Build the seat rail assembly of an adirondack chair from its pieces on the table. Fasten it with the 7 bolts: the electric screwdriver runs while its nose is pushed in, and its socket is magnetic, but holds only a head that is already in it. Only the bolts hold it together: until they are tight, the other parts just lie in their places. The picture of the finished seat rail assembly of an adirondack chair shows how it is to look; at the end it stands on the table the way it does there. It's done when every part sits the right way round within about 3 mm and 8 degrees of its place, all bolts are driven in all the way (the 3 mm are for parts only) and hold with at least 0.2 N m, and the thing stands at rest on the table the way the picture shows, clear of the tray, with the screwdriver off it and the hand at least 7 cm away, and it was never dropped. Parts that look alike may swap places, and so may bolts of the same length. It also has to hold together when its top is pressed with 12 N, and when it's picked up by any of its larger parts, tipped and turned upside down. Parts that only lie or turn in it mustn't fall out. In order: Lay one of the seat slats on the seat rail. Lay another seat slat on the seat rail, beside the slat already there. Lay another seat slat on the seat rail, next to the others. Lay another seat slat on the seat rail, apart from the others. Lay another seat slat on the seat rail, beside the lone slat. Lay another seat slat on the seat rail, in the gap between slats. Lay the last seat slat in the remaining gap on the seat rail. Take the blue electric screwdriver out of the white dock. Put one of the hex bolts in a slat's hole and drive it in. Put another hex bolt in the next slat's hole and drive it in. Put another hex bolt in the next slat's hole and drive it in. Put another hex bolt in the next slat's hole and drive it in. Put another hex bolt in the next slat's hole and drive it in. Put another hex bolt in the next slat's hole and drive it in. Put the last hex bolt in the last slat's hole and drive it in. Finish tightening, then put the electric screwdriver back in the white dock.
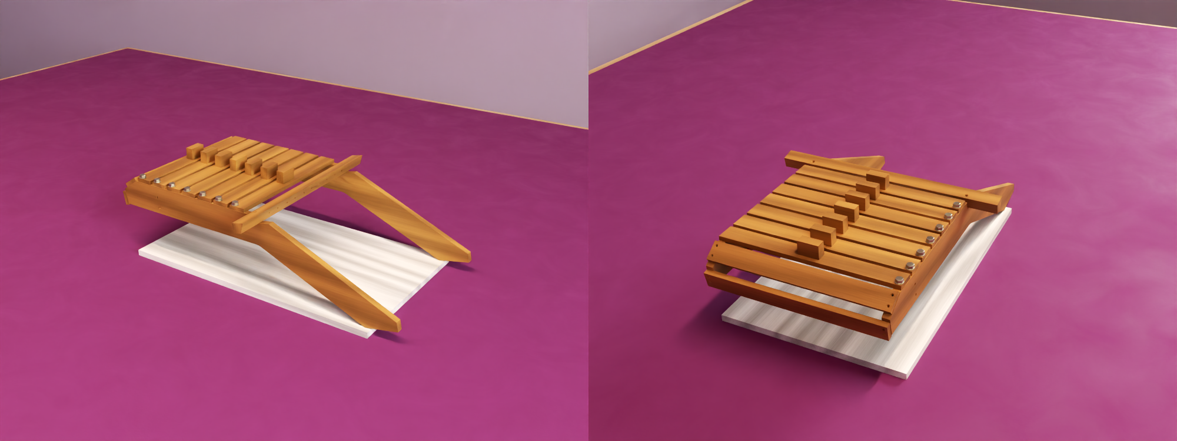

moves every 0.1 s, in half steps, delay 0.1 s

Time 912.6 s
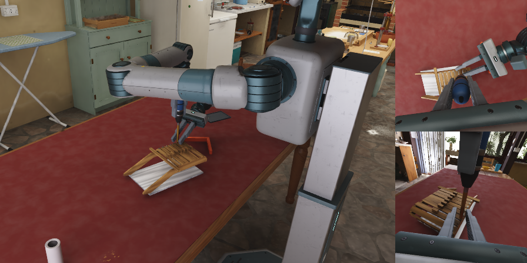C528 R486685579456541420413500548027e597641653 L488655582499600500576500564036e448592508

hold
hold
L503496497
hold
L504496500
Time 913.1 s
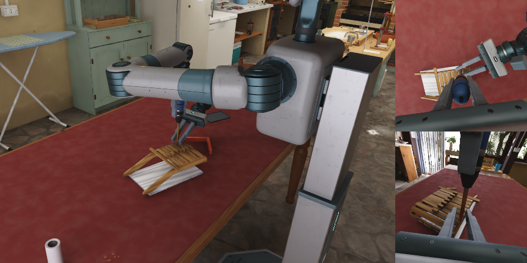C528 R486685579456541420413500548027e597641653 L488655583499600501576500565036e448592508

L502496501
L499498502
L498498499
L496500498
L498500495
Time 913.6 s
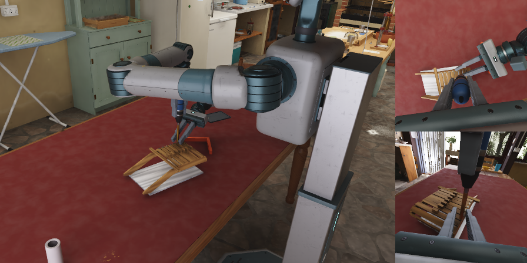C528 R486685579456541420413500548027e597641653 L488655583499600500576501564036e449592508

hold
L500500494
L502498494
L502500496
L501500498
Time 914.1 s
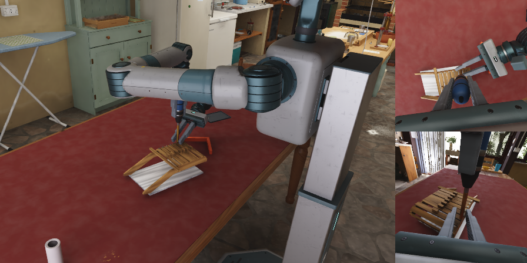C528 R486685579456541420413500548027e597641653 L488655582500600501576500564036e448592507

hold
hold
L501500498
hold
hold
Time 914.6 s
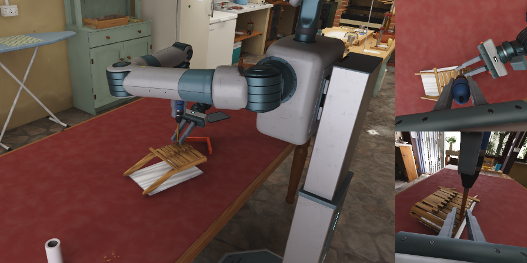C528 R486685579456541420413500548027e597641653 L488655583500600501576500564036e448592508

hold
hold
hold
hold
hold
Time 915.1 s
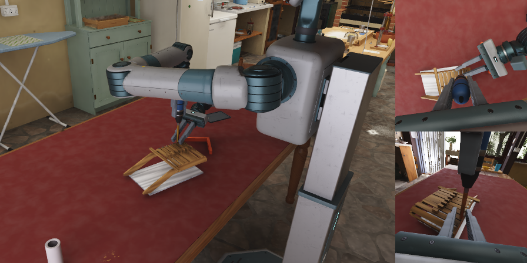C528 R486685579456541420413500548027e597641653 L488655583500600500576500564036e448592508

hold
hold
hold
hold
hold
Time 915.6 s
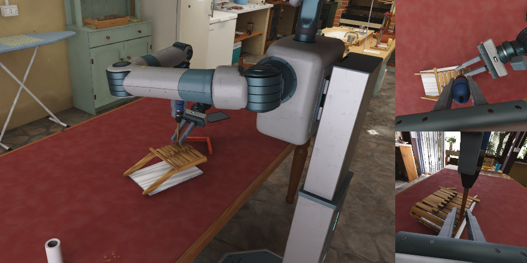C528 R486685579456541420413500548027e597641653 L488655583500600500576500564036e448592508

hold
hold
hold
hold
hold
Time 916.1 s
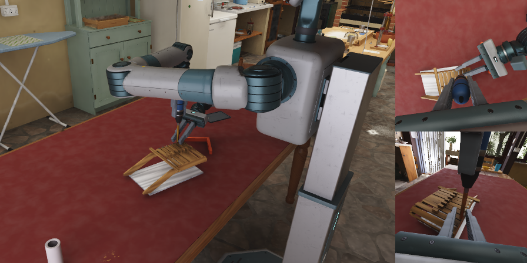C528 R486685579456541420413500548027e597641653 L488655583500600500576500564036e448592508

hold
hold
hold
hold
hold
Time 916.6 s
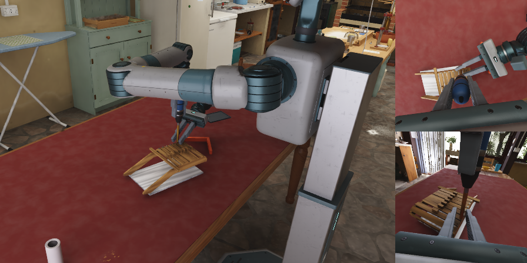C528 R486685579456541420413500548027e597641653 L488655583500600500576500564036e448592508

hold
hold
hold
hold
hold
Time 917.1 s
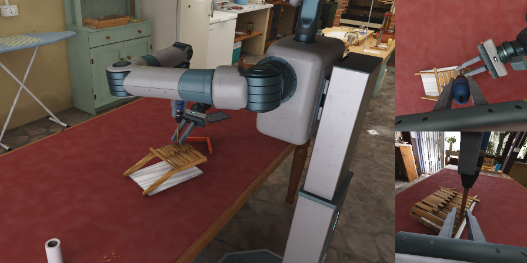C528 R486685579456541420413500548027e597641653 L488655583499600500576500564036e448592508

hold
hold
hold
hold
hold
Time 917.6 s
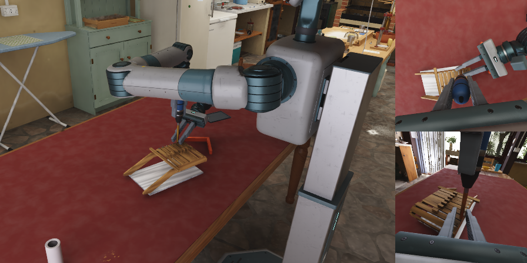C528 R486685579456541420413500548027e597641653 L488655583499600500576500564036e448592508

hold
hold
hold
hold
hold
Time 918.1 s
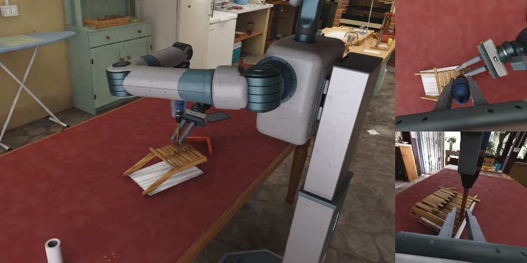C528 R486685579456541420413500548027e597641653 L488655583499600500576500564036e448592508

hold
hold
hold
hold
hold
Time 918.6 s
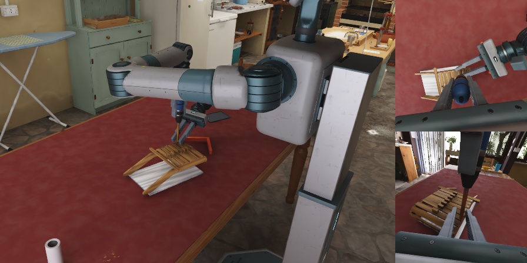C528 R486685579456541420413500548027e597641653 L488655583499600500576500564036e448592508

hold
hold
hold
hold
hold
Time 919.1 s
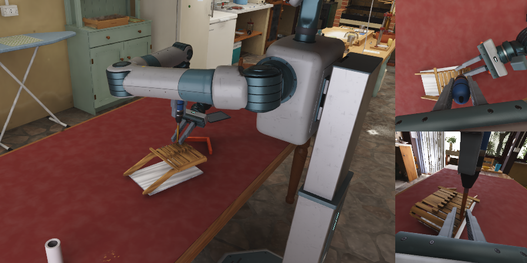C528 R486685579456541420413500548027e597641653 L488655583499600500576500564036e448592508

hold
hold
hold
hold
hold
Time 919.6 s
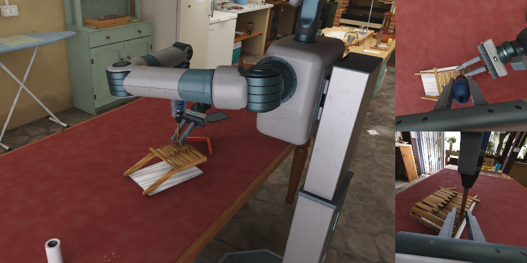C528 R486685579456541420413500548027e597641653 L488655583499600500576500564036e448592508

hold
hold
hold
hold
hold
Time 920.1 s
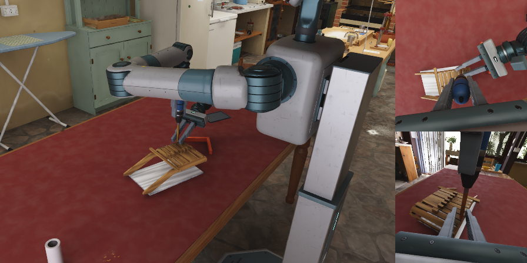C528 R486685579456541420413500548027e597641653 L488655583499600500576500564036e448592508

hold
hold
hold
hold
hold
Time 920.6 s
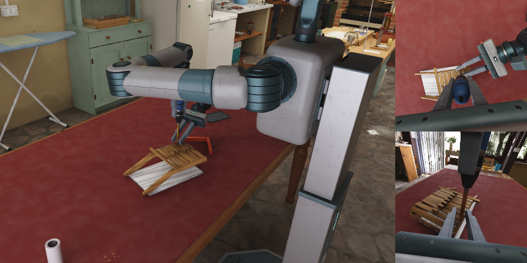C528 R486685579456541420413500548027e597641653 L488655583499600500576500564036e448592508

hold
hold
hold
hold
hold
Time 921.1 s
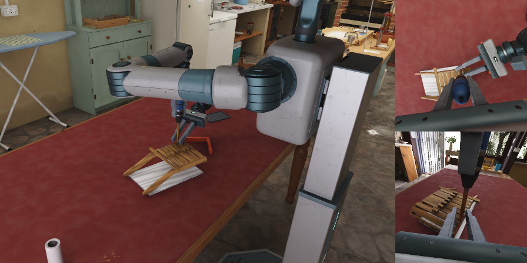C528 R486685579456541420413500548027e597641653 L488655583499600500576500564036e448592508

hold
hold
hold
hold
hold
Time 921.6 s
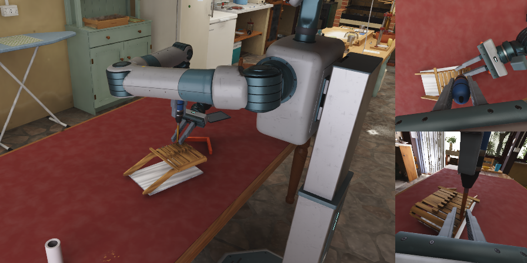C528 R486685579456541420413500548027e597641653 L488655583499600500576500564036e448592508

hold
hold
hold
hold
hold
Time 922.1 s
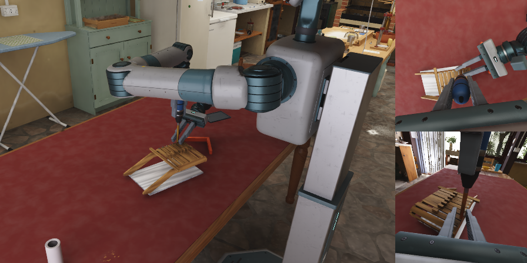C528 R486685579456541420413500548027e597641653 L488655583499600500576500564036e448592508

hold
hold
hold
hold
hold
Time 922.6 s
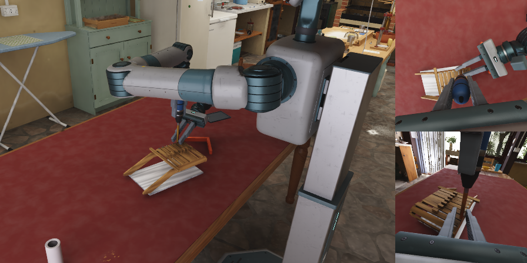C528 R486685579456541420413500548027e597641653 L488655583499600500576500564036e448592508

hold
hold
hold
hold
hold
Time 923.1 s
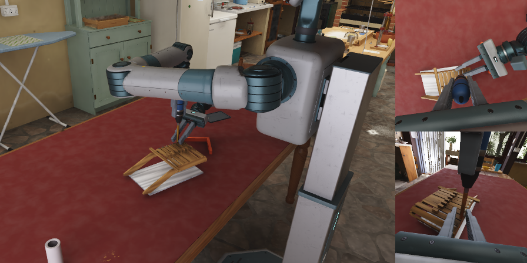C528 R486685579456541420413500548027e597641653 L488655583499600500576500564036e448592508

hold
hold
hold
hold
hold
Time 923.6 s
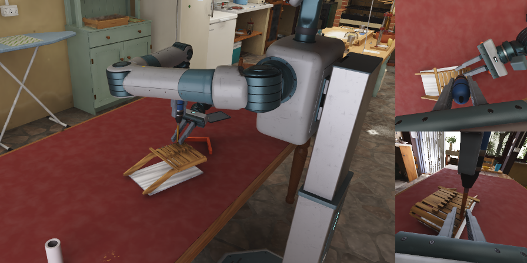C528 R486685579456541420413500548027e597641653 L488655583499600500576500564036e448592508

hold
hold
hold
hold
hold
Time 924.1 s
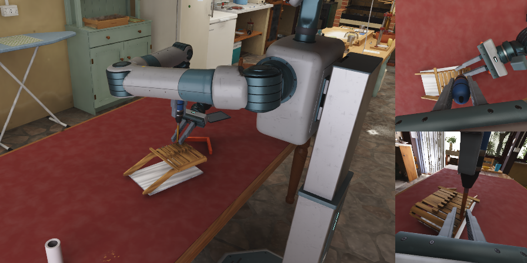C528 R486685579456541420413500548027e597641653 L488655583499600500576500564036e448592508

hold
hold
hold
hold
hold
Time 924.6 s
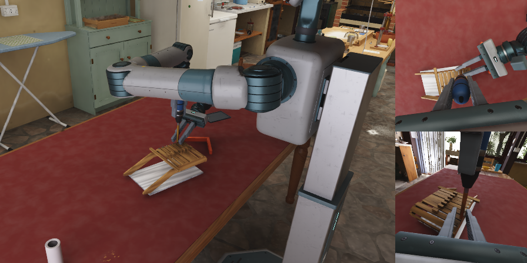C528 R486685579456541420413500548027e597641653 L488655583499600500576500564036e448592508

hold
hold
hold
hold
hold
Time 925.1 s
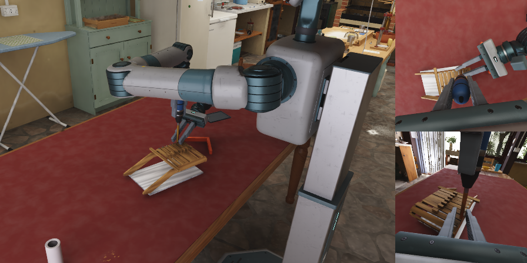C528 R486685579456541420413500548027e597641653 L488655583499600500576500564036e448592508

hold
hold
hold
hold
hold
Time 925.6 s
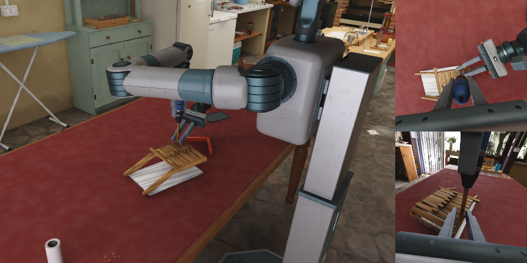C528 R486685579456541420413500548027e597641653 L488655583499600500576500564036e448592508

hold
hold
hold
hold
hold
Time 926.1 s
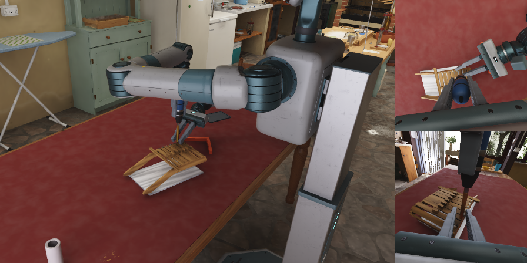C528 R486685579456541420413500548027e597641653 L488655583499600500576500564036e448592508

hold
hold
hold
hold
hold
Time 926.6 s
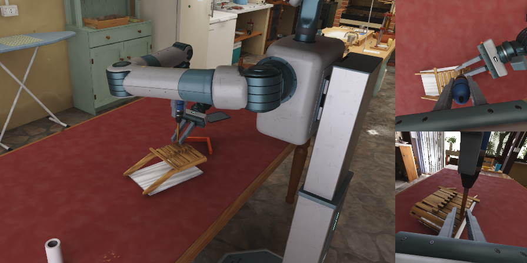C528 R486685579456541420413500548027e597641653 L488655583499600500576500564036e448592508

hold
hold
hold
hold
hold
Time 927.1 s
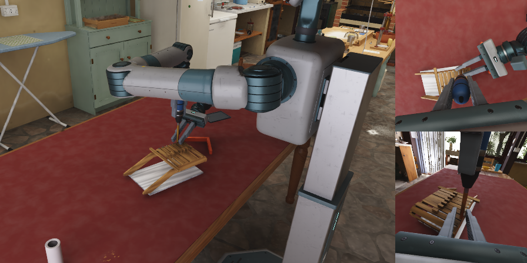C528 R486685579456541420413500548027e597641653 L488655583499600500576500564036e448592508

hold
hold
hold
hold
hold
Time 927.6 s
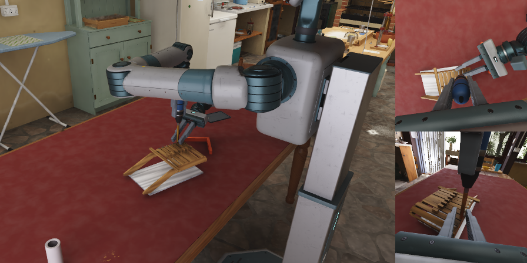C528 R486685579456541420413500548027e597641653 L488655583499600500576500564036e448592508

hold
R501498498500500500540
R501496498500500500540
R501496498500500500540
R501496498500500500519
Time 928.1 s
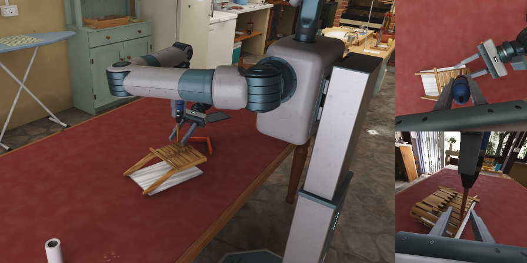C528 R486685579456541420413500548065e597641653 L488655583499600500576500564036e448592508

R498496495
R489498489
R485500485
R485502485e476500494
R492502488
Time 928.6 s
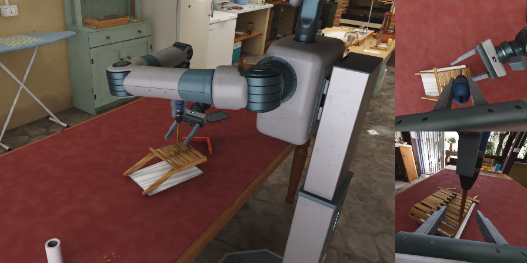C528 R485685578456541420412501548084e596641653 L488655583499600500576500564036e448592508

R497504492
R500506496
R502506496
R502504496
hold
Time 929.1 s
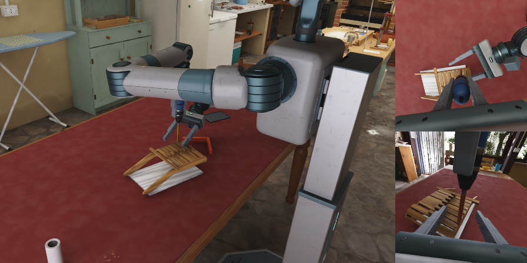C528 R484685577456541420413501548084e594641652 L488655583499600501576500564036e448592508

hold
R503502499
hold
hold
R504504500
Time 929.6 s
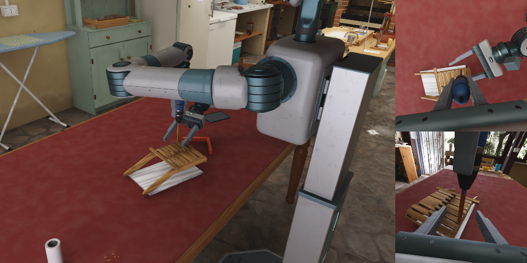C528 R484686577456541420413501549084e594641652 L488655583499600501576500564036e448592508

hold
hold
hold
hold
hold
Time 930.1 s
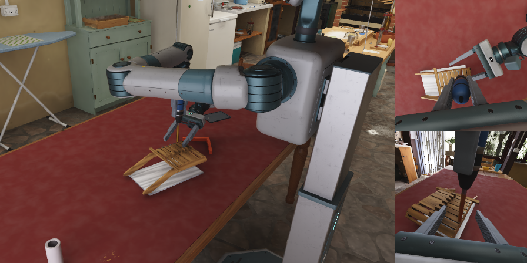C528 R484686577456541420413501549084e594641652 L488655583499600501576500564036e448592508

hold
hold
hold
hold
hold
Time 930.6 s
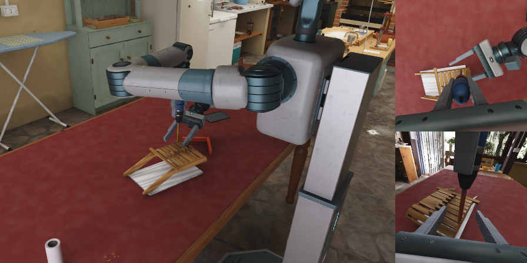C528 R484686577456540420413501549084e594641652 L488655583499600501576500564036e448592508

hold
hold
hold
hold
hold
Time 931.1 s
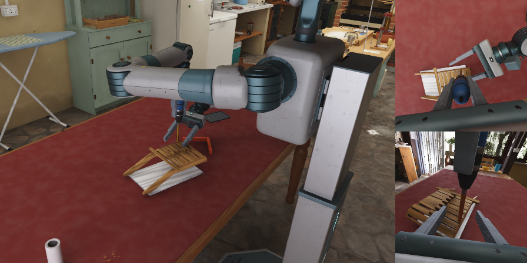C528 R484686577456540420413501549084e594641652 L488655583499600501576500564036e448592508

hold
hold
hold
hold
hold
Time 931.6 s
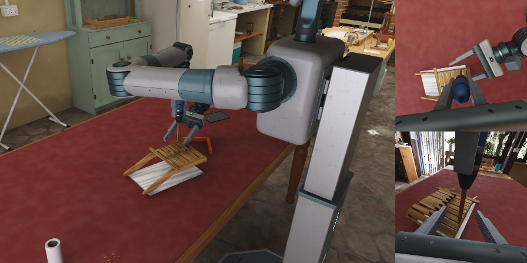C528 R484686577456540420413501549084e594641652 L488655583499600501576500564036e448592508

hold
hold
hold
hold
hold
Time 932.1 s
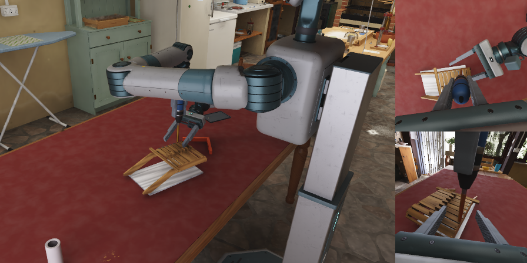C528 R484686577456540420413501549084e594641652 L488655583499600501576500564036e448592508

hold
hold
hold
hold
hold
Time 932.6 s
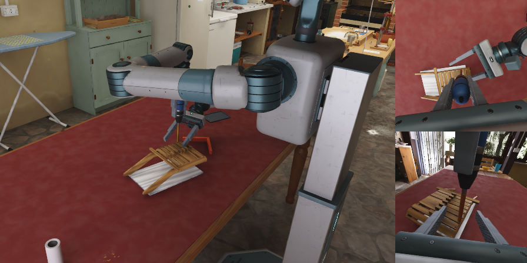C528 R484686577456540420413501549084e594641652 L488655583499600501576500564036e448592508

hold
hold
hold
hold
hold
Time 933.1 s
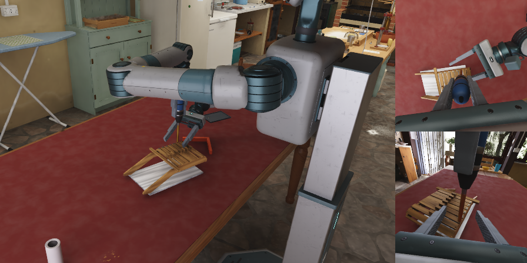C528 R484686577456540420413501549084e594641652 L488655583499600501576500564036e448592508

hold
hold
hold
hold
hold
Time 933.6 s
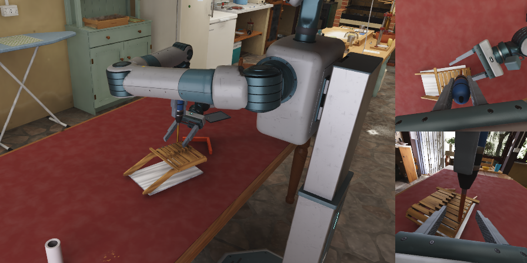C528 R484686577456540420413501549084e594641652 L488655583499600501576500564036e448592508

hold
hold
hold
hold
hold
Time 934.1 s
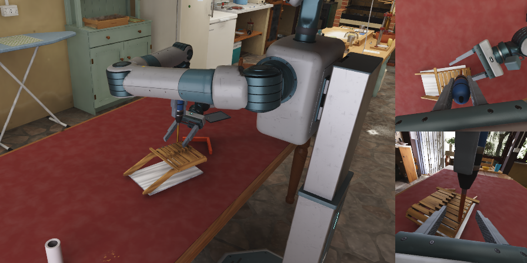C528 R484686577456540420413501549084e594641652 L488655583499600501576500564036e448592508

hold
hold
hold
hold
hold
